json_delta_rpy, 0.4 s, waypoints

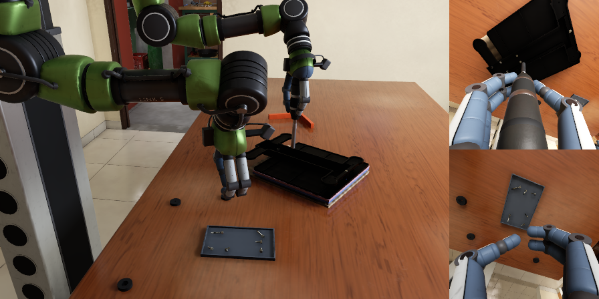R 401 -130 139, 0 0 -100, 50 -86 0, 9, tips 0 -14 130, 12 13 131, -12 13 131. L 513 227 187, -3 -1 -100, 42 -91 0, 20, tips 0 19 145, 12 -19 146, -12 -16 145. Base. Camera 518 -727 511, -18 89 -42, 98 20 -2

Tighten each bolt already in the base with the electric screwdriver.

{"right": {"position": {"x": -0.1, "y": -0.2, "z": 0.0}, "grip": 0.08, "thumb": {"thumb_x": 0.0, "thumb_y": 0.6, "thumb_z": -0.1}, "index": {"index_x": 0.0, "index_y": -0.5, "index_z": -0.1}, "middle": {"middle_x": 0.0, "middle_y": -0.6, "middle_z": -0.1}}, "left": {"position": {"x": -6.2, "y": 5.8, "z": -8.4}, "grip": 0.04, "thumb": {"thumb_x": 0.0, "thumb_y": -31.9, "thumb_z": -16.1}, "index": {"index_x": 0.0, "index_y": 27.0, "index_z": -12.0}, "middle": {"middle_x": 0.0, "middle_y": 22.2, "middle_z": -10.2}}, "base": {"forward": 0.0, "left": 0.2, "turn_left": 0.0}}
